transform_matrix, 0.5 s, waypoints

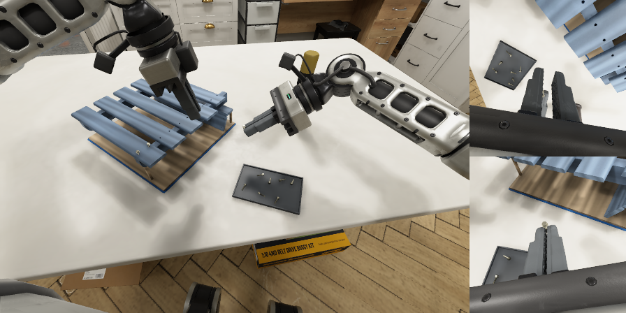R 462 48 97, -22 79 -57, 97 26 -1, 2. L 423 157 161, 7 -27 -96, 97 26 -1, 12. Base. Head 11 49. Camera 117 15 397, 65 13 -75, 19 -98 0
right matrix: -0.141 0.966 -0.216 0.462 0.551 0.257 0.794 0.048 0.823 -0.007 -0.568 0.097; gripper: 0.002
left matrix: -0.251 0.966 0.067 0.423 0.926 0.260 -0.275 0.157 -0.283 -0.007 -0.959 0.161; gripper: 0.012
base: 0.000 0.000 0.000
head: 0.193 0.853

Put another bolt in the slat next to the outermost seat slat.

right matrix: -0.111 0.968 -0.223 0.469 0.459 0.249 0.853 0.053 0.881 -0.008 -0.473 0.103; gripper: 0.000
left matrix: -0.245 0.966 0.086 0.466 0.903 0.259 -0.343 0.074 -0.354 -0.007 -0.935 0.153
